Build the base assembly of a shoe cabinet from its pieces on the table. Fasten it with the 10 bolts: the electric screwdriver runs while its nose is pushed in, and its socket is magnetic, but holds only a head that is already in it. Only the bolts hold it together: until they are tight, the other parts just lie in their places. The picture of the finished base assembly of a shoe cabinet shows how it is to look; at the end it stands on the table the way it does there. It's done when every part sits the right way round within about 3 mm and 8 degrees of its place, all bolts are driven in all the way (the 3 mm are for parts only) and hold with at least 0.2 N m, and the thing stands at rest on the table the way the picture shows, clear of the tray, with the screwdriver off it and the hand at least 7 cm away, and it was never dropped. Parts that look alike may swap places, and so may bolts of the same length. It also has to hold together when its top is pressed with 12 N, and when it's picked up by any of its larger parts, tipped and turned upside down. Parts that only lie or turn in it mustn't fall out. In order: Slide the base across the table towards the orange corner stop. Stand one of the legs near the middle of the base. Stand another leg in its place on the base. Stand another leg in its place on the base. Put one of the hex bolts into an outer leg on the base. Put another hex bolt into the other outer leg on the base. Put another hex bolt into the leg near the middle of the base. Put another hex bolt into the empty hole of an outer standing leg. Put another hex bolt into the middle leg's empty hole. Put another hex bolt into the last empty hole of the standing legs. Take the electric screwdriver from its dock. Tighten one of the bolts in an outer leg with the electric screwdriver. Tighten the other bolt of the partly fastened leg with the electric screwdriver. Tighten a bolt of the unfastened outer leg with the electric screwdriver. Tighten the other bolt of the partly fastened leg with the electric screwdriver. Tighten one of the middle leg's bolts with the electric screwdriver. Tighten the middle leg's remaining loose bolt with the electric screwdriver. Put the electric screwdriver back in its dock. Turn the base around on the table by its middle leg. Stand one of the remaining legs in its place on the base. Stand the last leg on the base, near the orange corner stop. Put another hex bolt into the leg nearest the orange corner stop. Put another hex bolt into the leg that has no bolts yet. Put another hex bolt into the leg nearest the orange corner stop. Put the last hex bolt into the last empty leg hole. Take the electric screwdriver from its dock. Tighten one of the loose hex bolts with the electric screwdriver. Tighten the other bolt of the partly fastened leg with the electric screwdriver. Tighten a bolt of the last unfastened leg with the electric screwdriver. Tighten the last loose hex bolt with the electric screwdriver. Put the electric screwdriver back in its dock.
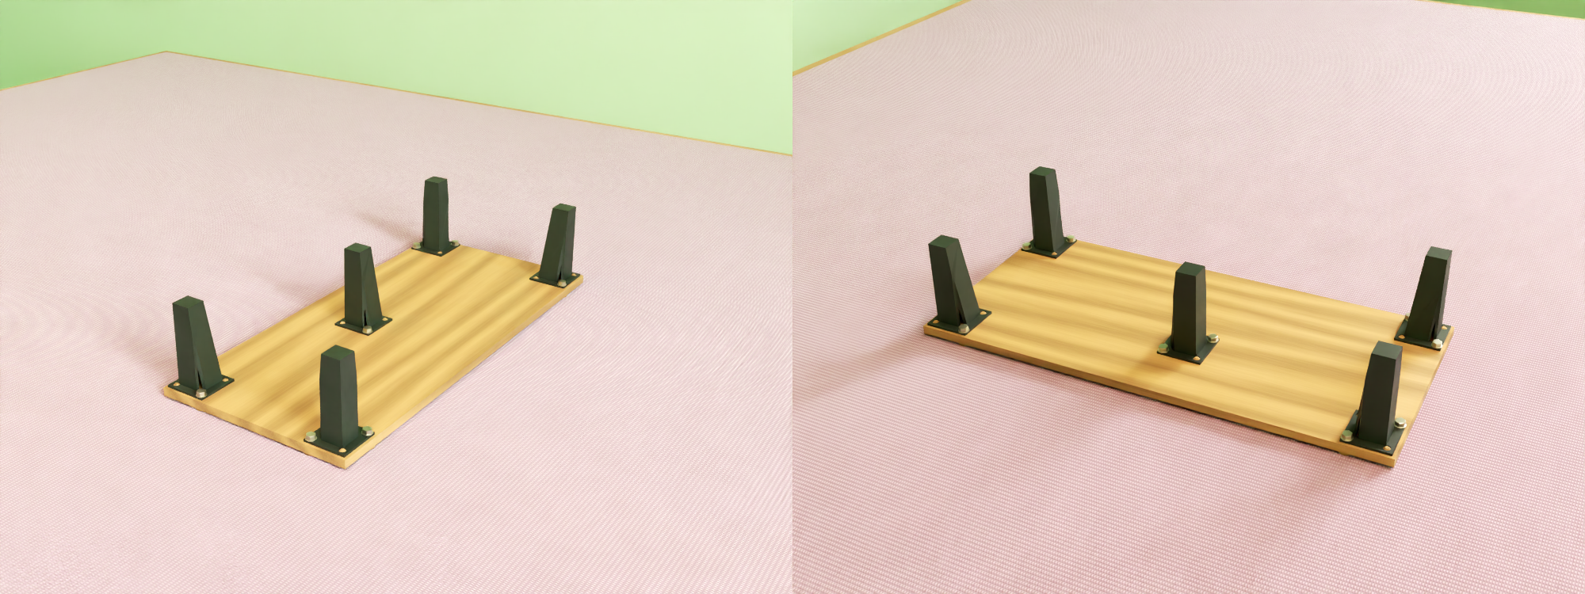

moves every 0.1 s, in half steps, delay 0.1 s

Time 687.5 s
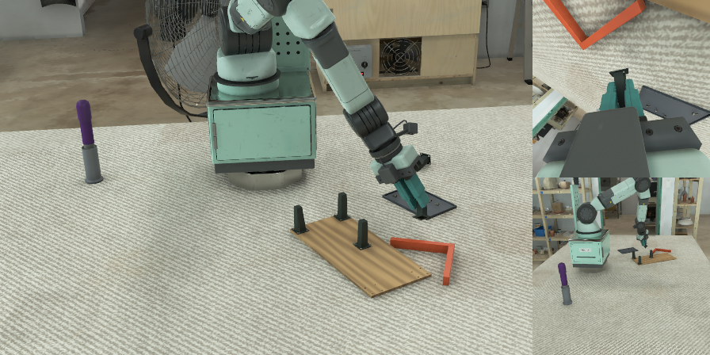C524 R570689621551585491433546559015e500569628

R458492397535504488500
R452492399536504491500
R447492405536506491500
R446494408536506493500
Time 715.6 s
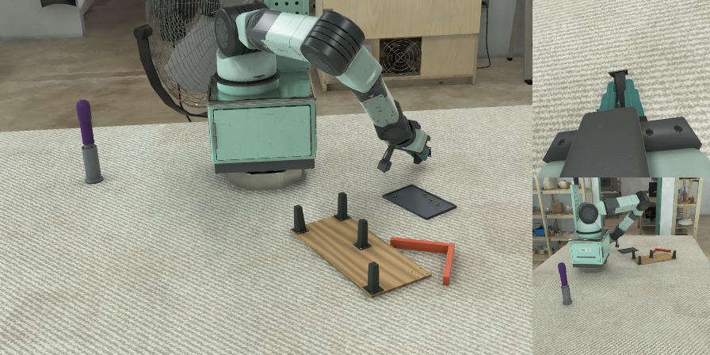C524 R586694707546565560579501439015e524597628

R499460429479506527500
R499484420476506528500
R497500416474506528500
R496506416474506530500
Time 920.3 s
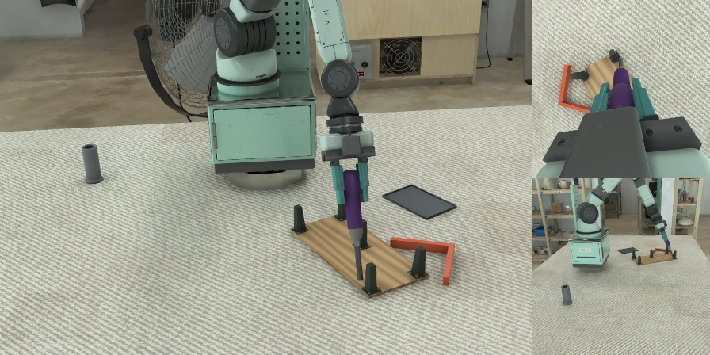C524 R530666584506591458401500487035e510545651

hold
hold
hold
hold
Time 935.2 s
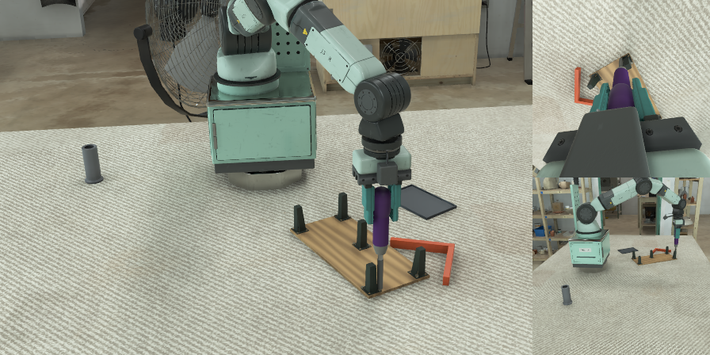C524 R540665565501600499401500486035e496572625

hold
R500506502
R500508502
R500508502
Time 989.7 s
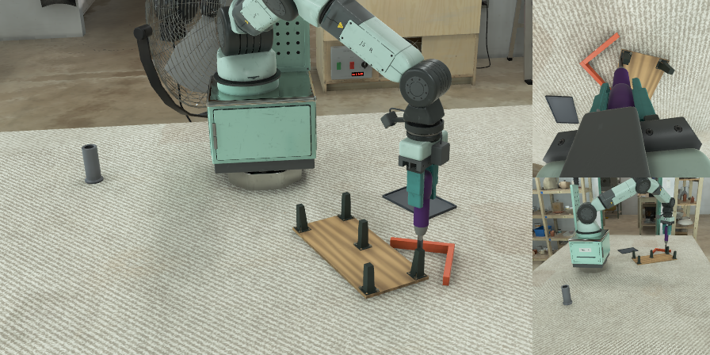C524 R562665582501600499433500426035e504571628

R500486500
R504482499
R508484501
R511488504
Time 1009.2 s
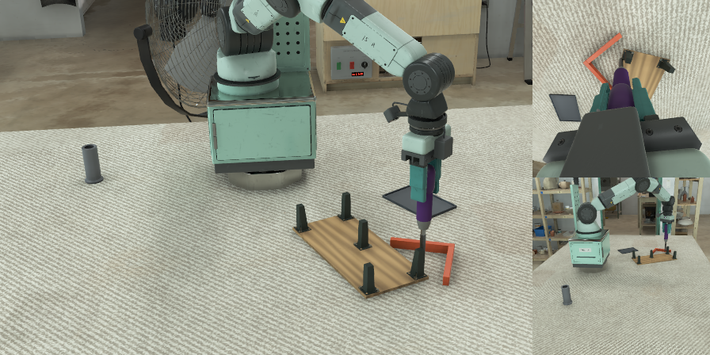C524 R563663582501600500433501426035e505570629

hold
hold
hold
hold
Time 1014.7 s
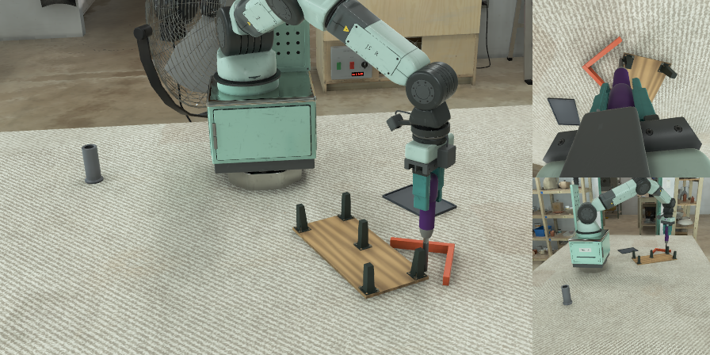C524 R565666581501600500433501426035e507573628

R493498503
hold
R500498502
R502492500
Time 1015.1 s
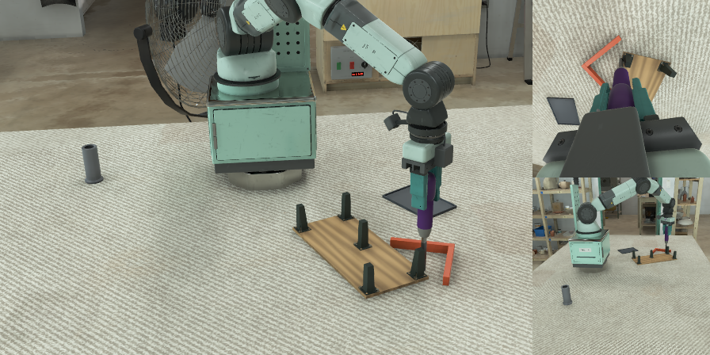C524 R564666581502600500433501426035e506572628

R504484501
R501480506
R496482509
R497488507
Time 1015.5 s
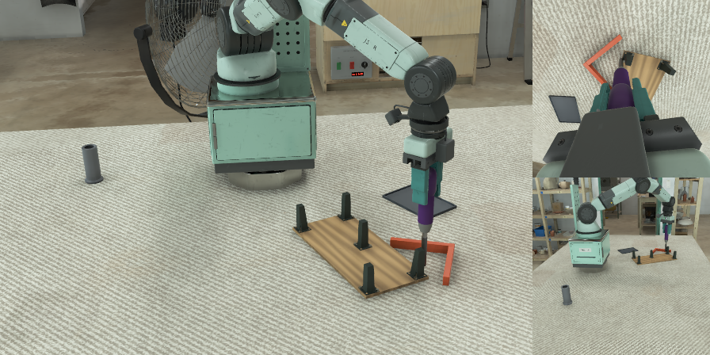C524 R564664582501600500433501426035e506571629

R500494502
hold
R500500500
hold
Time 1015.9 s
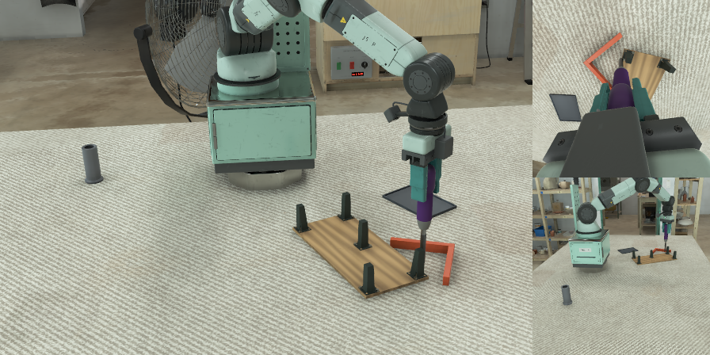C524 R564663583501600500433501426035e506570629

hold
hold
hold
hold
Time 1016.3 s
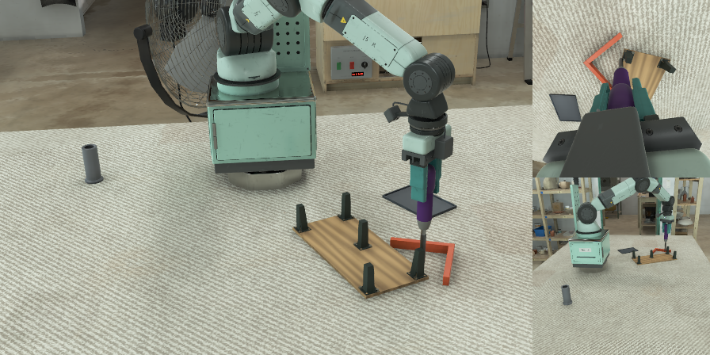C524 R564663583501600500433501426035e506570629

hold
hold
hold
hold
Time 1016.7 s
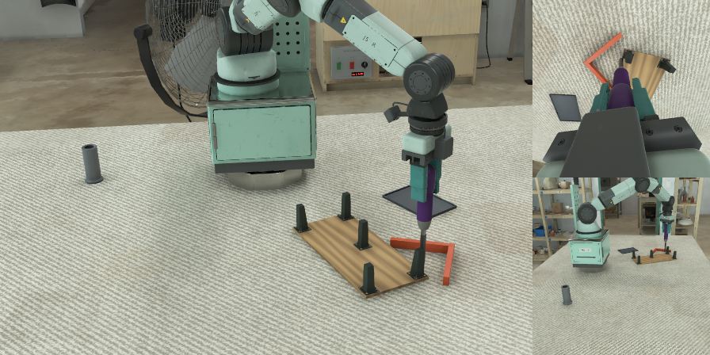C524 R564663583501600500433501426035e506570629

hold
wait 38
R496500499
R492502499
R490504498
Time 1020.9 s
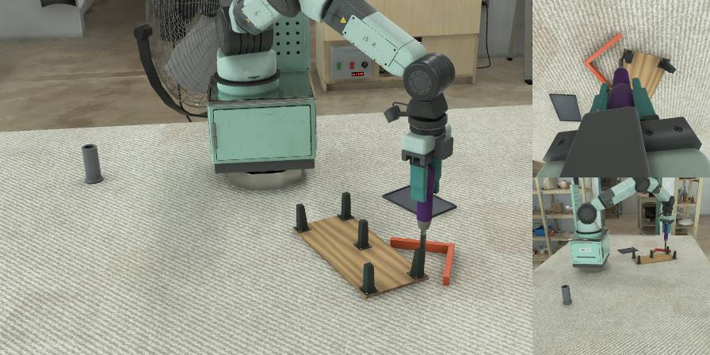C524 R563663583501600500433501426035e505570629

R491504496
R494504497
R496506497
R500506500
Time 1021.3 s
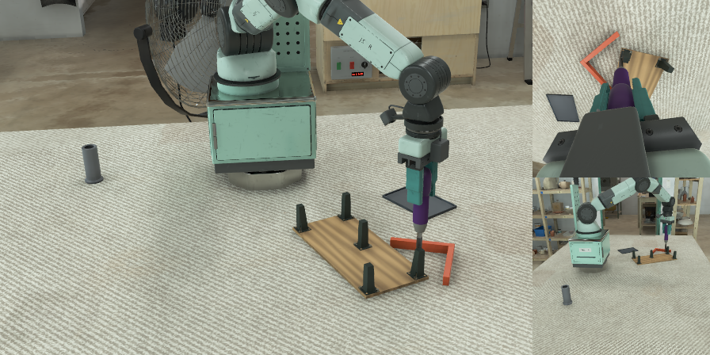C524 R562664582501600500433501426035e504570629

R500504500
R500502500
R500498500
hold
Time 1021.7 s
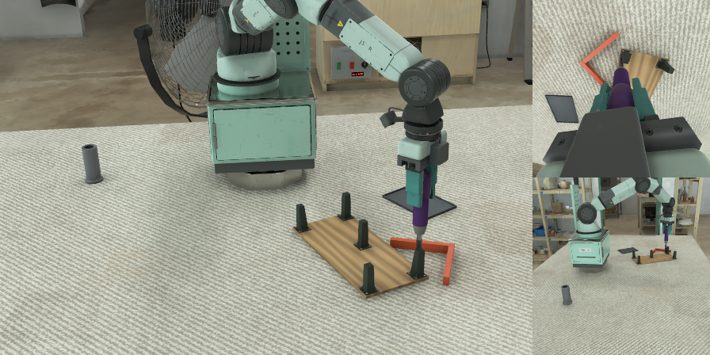C524 R562665582501600500433501426035e505570629

R500498500
hold
hold
hold
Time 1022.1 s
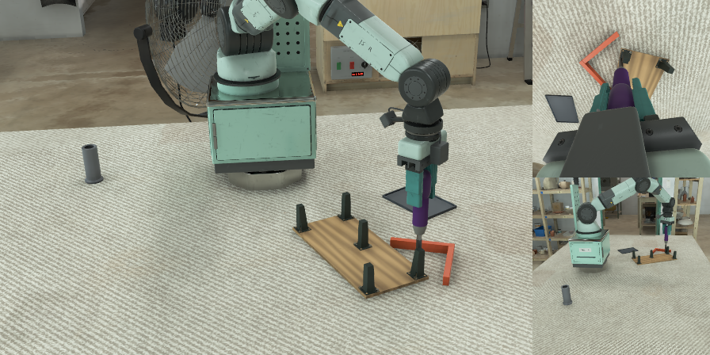C524 R562665582501600500433501426035e505570629

hold
hold
hold
hold
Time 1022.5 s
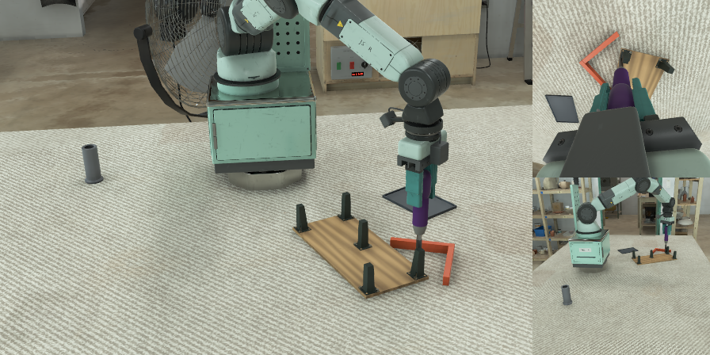C524 R562665582501600500433501426035e505570629

hold
hold
hold
hold
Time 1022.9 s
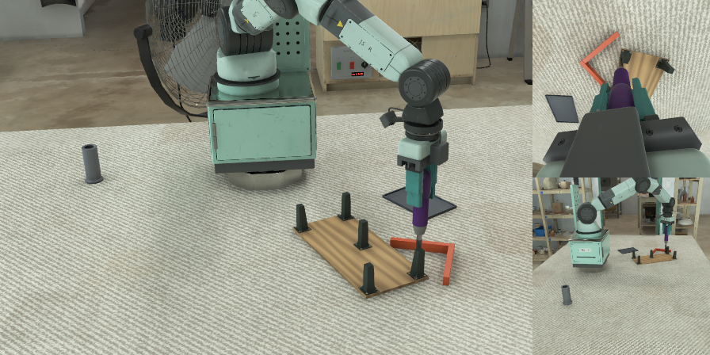C524 R562665582501600500433501426035e505570629

hold
hold
R502498498
hold
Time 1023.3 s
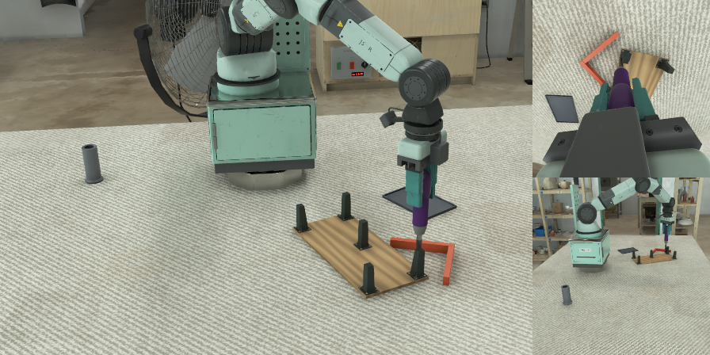C524 R562665582501600500433501426035e505570629

R502500500
R502500500
hold
R500500500
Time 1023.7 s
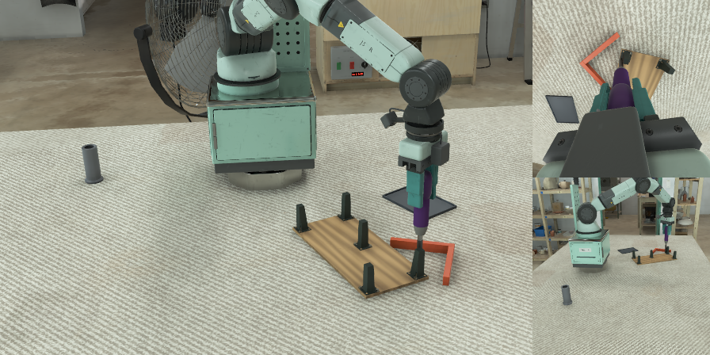C524 R562665582501600500433501426035e505571629

hold
R500502500
R500502500
R500504500
R500504502
R500506502
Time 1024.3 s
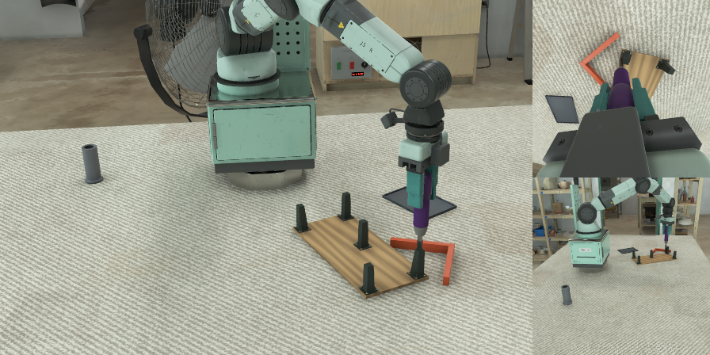C524 R562666582501600500433501426035e505571628

hold
R498506500
R498508500
hold
R500508502
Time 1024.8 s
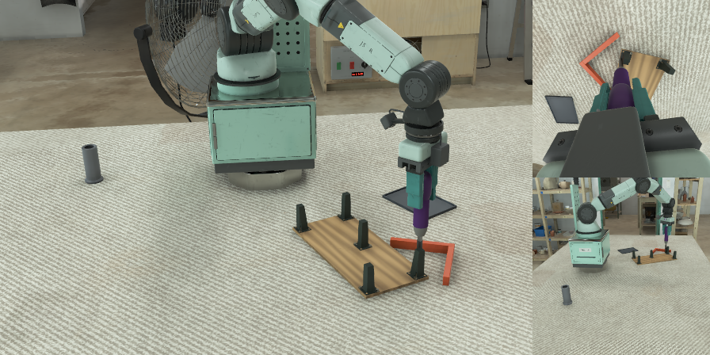C524 R562666582501600500433501426035e505571628

hold
hold
hold
hold
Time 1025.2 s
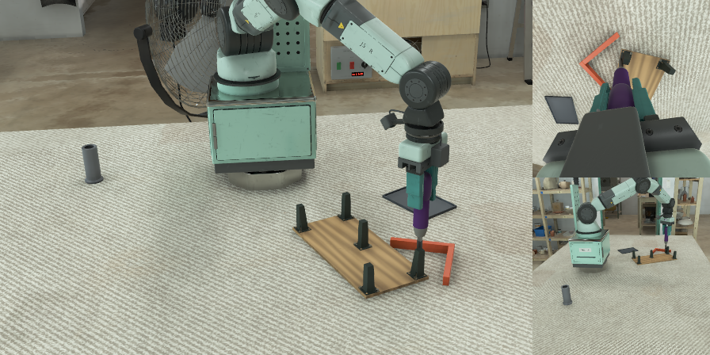C524 R562666582501600500433500426035e505571629

hold
hold
hold
hold
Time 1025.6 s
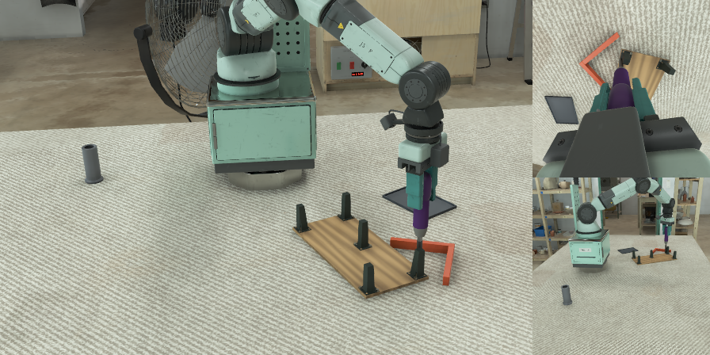C524 R562666582501600500433501426035e505571628

hold
hold
hold
R498506500
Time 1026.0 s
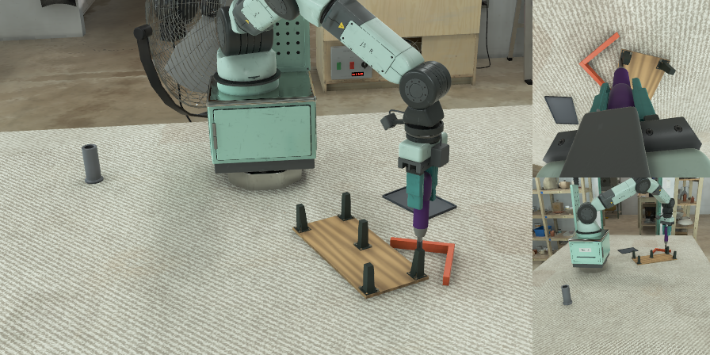C524 R562666582501600499433500426035e505571629

hold
hold
hold
R500510502
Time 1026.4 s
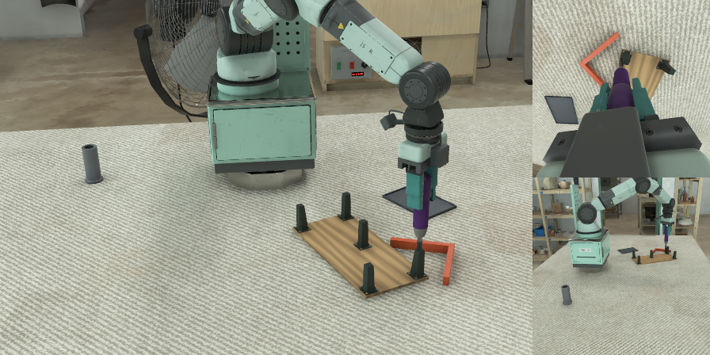C524 R562666582501600500433501426035e505571628

hold
R500510500
hold
R500510500
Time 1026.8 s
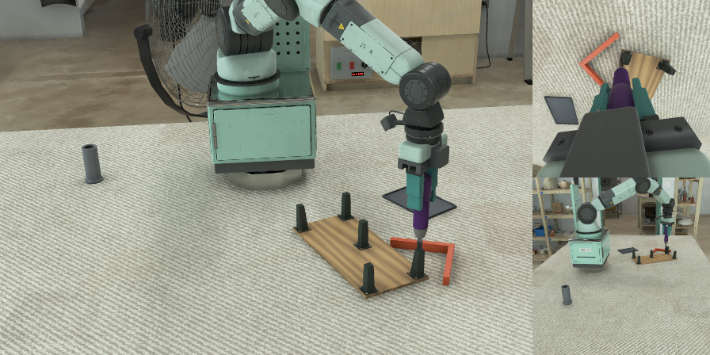C524 R562667582501600500433500426035e505571628

R500510502
hold
hold
R500510502
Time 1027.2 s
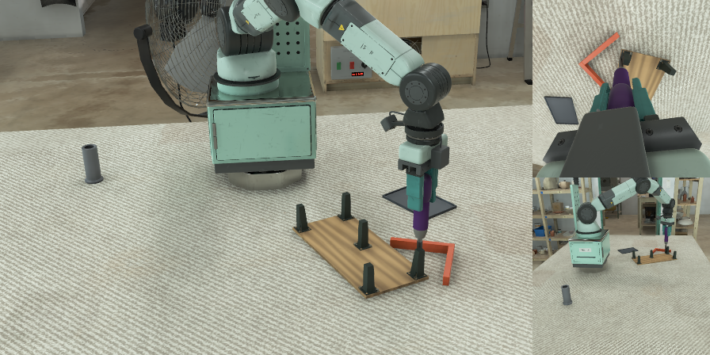C524 R562667582501600500433500426035e505571628

hold
hold
hold
hold
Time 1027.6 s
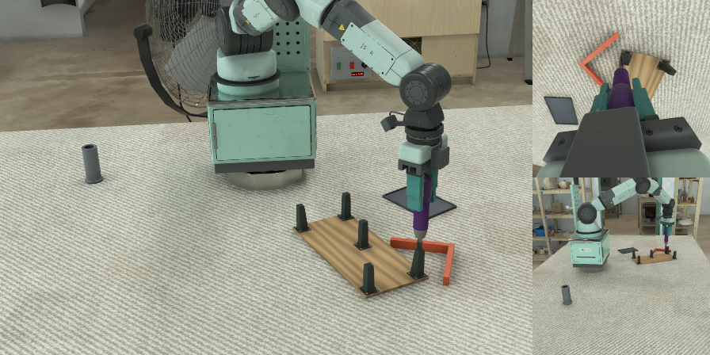C524 R562667582501600500433501426035e505572628

hold
hold
hold
hold
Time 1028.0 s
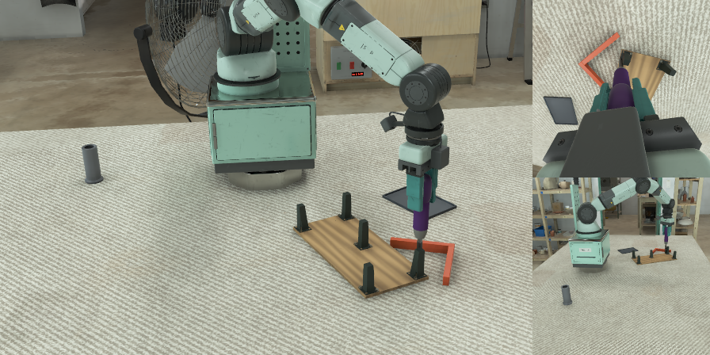C524 R562667582501600500433500425035e505571628

hold
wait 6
R500506502
R498500502
R495494505498500498500
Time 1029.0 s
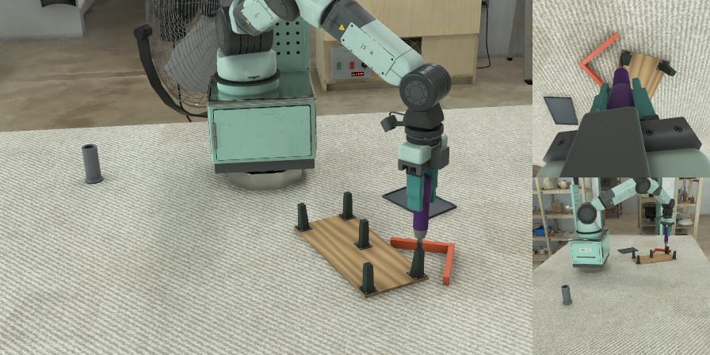C524 R562667582501600500433500426035e505571628

R481496517488500488500
R468500531477500479500
R461504535474500475500
R463506536474500475500
